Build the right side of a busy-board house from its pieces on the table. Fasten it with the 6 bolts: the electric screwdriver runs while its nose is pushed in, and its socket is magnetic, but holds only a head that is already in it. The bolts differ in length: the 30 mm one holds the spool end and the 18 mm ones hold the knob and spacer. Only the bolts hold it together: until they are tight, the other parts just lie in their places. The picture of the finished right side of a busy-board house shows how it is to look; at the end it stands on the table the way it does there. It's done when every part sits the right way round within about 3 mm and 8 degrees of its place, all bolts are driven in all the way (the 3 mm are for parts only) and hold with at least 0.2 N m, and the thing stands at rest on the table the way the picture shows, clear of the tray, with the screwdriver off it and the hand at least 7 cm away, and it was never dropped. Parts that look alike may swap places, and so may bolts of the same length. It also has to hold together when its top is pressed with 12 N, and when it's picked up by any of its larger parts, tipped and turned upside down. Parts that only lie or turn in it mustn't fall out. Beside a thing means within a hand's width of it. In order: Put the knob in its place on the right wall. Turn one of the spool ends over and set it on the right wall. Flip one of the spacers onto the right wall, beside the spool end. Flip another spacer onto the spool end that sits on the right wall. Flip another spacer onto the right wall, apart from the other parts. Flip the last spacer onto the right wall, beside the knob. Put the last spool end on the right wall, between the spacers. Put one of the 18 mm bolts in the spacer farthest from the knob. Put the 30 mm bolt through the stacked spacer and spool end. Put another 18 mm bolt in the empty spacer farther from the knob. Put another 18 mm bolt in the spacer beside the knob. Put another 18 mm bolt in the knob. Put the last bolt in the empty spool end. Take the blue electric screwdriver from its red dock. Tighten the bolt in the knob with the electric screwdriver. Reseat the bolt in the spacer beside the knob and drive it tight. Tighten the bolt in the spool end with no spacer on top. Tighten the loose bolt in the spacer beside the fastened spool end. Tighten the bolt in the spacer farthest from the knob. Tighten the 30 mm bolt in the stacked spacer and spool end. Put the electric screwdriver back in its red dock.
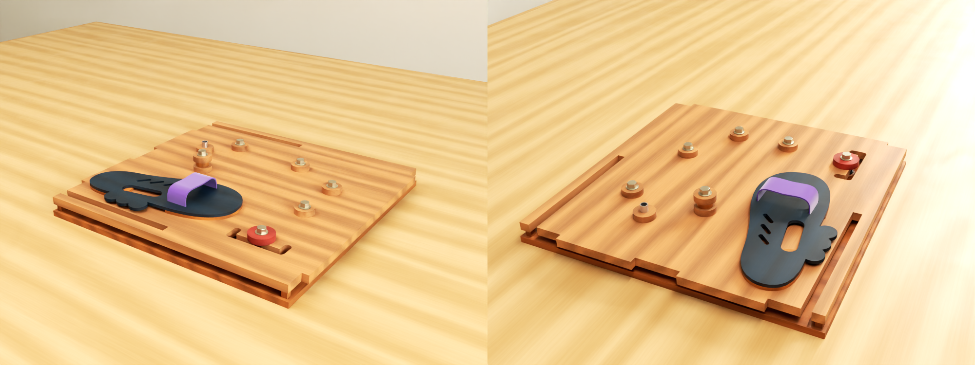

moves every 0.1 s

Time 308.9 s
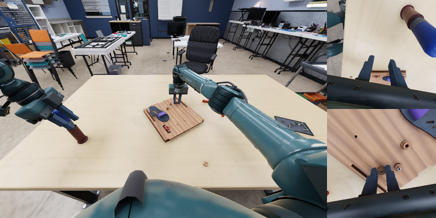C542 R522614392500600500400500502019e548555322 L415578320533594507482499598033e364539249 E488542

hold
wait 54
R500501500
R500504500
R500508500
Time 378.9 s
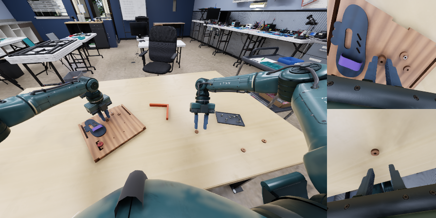C542 R545612337495582443600500493034e589536313 L417614360500600501557499582018e394547289 E488542

L500501500
hold
hold
hold
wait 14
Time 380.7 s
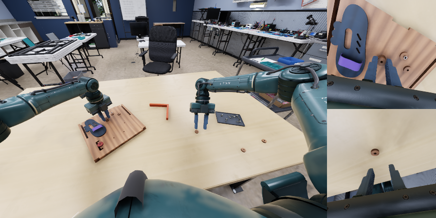C542 R545612337495582443600500493034e589536313 L417615360500600501557499582018e395547289 E488542

L500500500500500500515
L500500500500500500513
hold
hold
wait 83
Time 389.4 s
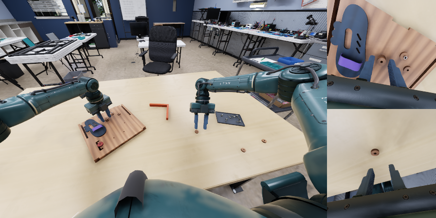C542 R545612337495582443600500493034e589536313 L417615360500600501557499582031e395547289 E488542

R499502501
R498507502
R497512504e491503504
R497516505 Le501500500
